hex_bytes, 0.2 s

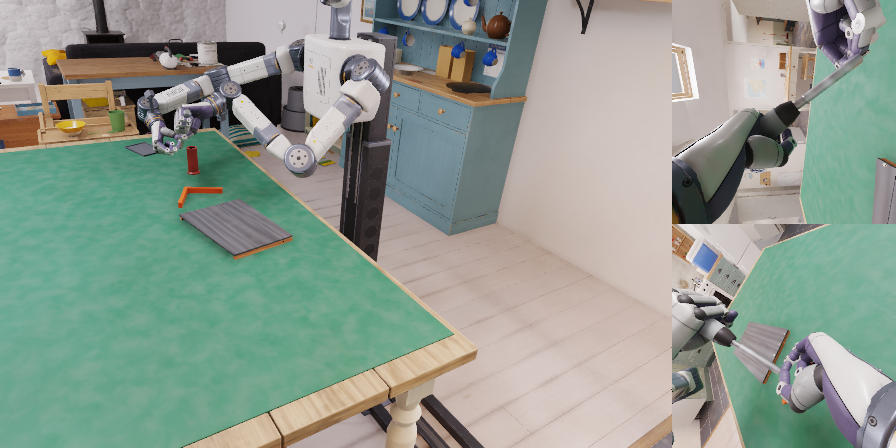R -490 568 1577, 93 31 -20, -32 40 -86, 0, tips 17 43 106, 19 52 107, 7 45 63, -10 43 56, -22 42 51. L -446 491 1439, -11 64 -76, 97 23 6, 0, tips 35 -65 103, 20 -39 66, 5 -38 66, -10 -34 61, -23 -33 57. Base. Camera 733, 3 46 89, 100 -6 0

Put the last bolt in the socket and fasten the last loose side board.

800800800800800800FEA7E77198807DA8CD8738017D984580B7E785680C7FE833800800800800800800FFF800800800800800800800800800800800800800800800800800800
